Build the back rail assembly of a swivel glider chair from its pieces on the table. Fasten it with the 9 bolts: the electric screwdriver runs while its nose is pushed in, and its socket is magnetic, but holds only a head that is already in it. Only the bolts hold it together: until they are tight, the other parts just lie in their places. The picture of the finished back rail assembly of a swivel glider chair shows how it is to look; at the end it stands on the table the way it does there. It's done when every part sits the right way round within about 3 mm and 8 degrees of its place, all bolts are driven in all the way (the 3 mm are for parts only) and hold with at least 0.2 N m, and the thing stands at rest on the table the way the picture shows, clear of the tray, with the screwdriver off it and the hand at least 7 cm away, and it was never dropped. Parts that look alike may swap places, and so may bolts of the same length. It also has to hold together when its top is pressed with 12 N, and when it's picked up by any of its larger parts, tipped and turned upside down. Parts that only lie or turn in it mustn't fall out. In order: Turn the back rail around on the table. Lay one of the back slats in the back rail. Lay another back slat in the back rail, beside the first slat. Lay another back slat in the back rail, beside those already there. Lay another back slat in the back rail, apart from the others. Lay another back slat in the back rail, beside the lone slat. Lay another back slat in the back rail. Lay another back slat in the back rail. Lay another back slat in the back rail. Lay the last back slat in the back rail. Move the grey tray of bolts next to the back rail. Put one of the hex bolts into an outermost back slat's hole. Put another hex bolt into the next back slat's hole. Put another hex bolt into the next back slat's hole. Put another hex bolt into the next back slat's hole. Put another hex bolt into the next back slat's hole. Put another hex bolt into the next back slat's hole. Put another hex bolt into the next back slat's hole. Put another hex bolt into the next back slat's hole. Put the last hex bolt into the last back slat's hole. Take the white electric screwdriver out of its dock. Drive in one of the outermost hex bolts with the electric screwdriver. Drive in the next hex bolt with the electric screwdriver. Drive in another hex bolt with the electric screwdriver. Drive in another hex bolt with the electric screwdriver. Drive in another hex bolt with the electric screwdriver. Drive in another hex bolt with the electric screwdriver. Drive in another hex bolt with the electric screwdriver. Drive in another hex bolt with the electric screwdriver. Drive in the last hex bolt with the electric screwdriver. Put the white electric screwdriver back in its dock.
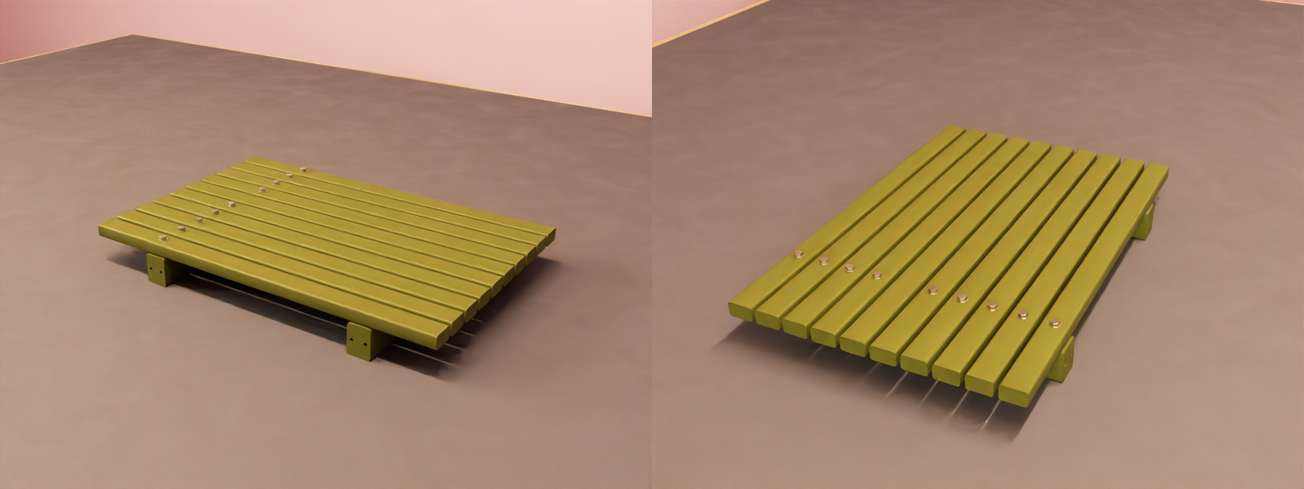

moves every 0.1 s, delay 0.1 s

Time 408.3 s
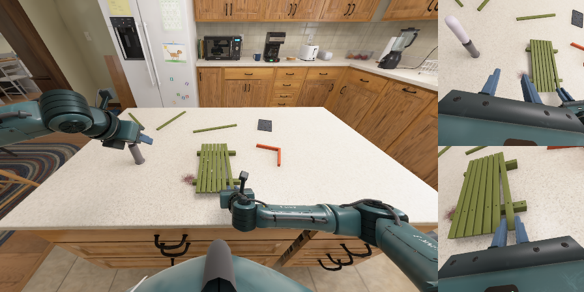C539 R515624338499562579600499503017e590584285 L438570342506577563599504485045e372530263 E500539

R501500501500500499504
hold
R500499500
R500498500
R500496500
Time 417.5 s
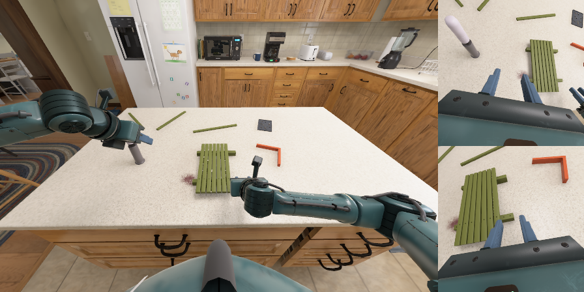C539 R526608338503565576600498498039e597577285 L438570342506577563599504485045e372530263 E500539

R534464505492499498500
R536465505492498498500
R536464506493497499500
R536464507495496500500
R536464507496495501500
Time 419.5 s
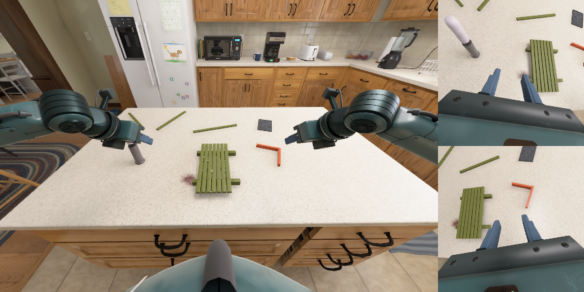C539 R564570345492577563599498514045e626547266 L438570342506577563599504485045e372530263 E500539

B499504498
B498507497
B497509497
B497510496
B497512495
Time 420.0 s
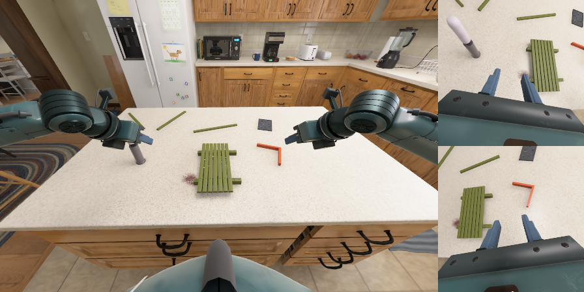C539 R563570345492577563599498514045e626547266 L438570342506578563599504485045e372530263 E500539

B496514494
B495516494
B495517493
B495519492
B494521492
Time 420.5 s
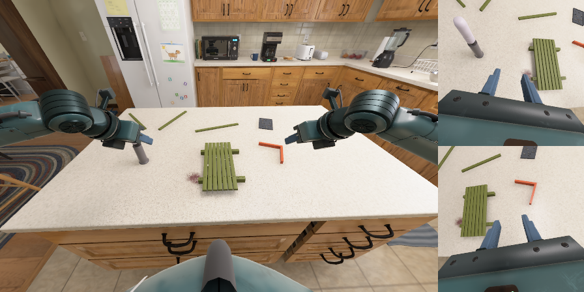C539 R563570345492577563599498514045e626547266 L438570342506577563599504485045e372530263 E500539

B493523491
B493524490
B493525490
B492527489
B492529488
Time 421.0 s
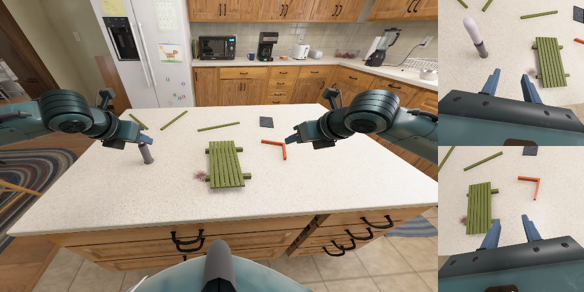C539 R563570345492577563599498514045e624547265 L438570342506578563599504485045e371530263 E500539

B491530488
B491531488
B491532487
B491534486
B490535486
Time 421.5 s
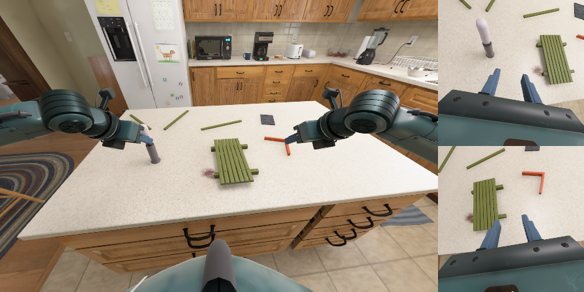C539 R563570345492577563599498514045e624547265 L438570342506577563599504485045e370530264 E500539

B489536486
B489537485
B489538485
B490538485
B489539484
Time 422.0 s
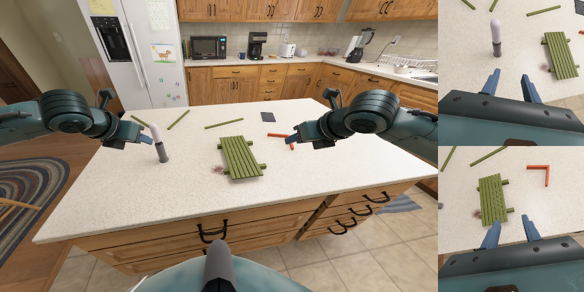C539 R563570345492577563599498514045e626547266 L438570342506577563599504485045e372530263 E500539

B489540484
B488541484
B489541484
B488541483
B488541483
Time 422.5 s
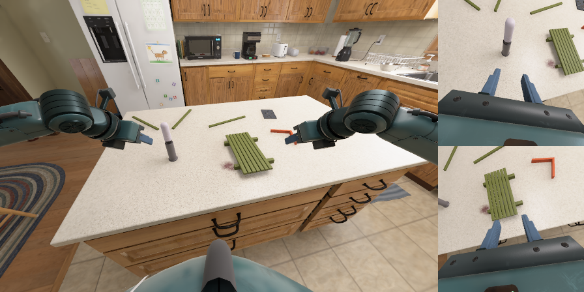C539 R563570345492577563599498514045e626547266 L438570342506577563599504485045e372530263 E500539

B488541483
B489542483
B489542483
B488541484
B488541484
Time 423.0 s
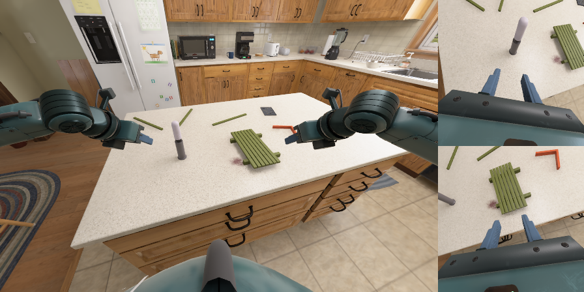C539 R564570345492577563599498514045e626547266 L438570342506577563599504485045e372530263 E500539

B488541484
B489541483
B489541483
B489540484
B489539485
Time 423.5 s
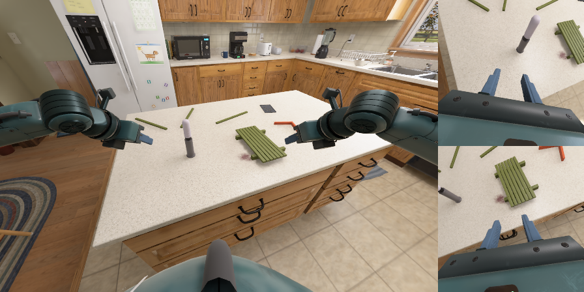C539 R563570345492577563599498514045e624547265 L438570342506577563599504485045e370530263 E500539

B489538485
B489537485
B489536485
B490536486
B490535486
